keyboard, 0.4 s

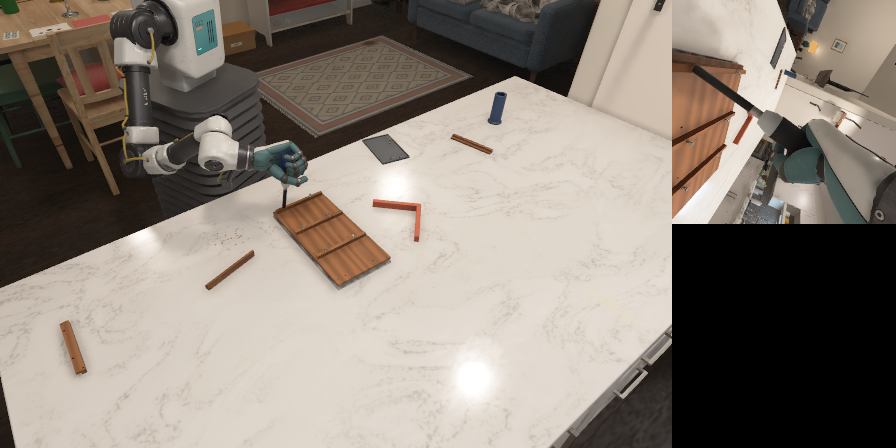R -74 666 897, 81 32 -50, 53 -2 85, 0, tips 35 62 104, 20 35 71, 6 35 71, -9 31 66, -23 35 55. Base. Camera 832, -1 67 74, 100 1 0

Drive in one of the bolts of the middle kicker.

> d11 f10 s16 i7 j5
